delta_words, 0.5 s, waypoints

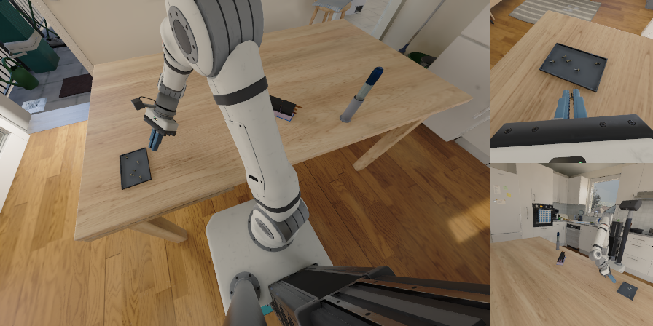R -329 490 363, -46 72 -51, -77 -4 63, 6. Base. Camera 1294, 0 86 51, 100 0 0

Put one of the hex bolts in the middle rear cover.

R right 172 up 12 away 81 tipaway 23 ccw 4 tipright 16 close 1 B500500500
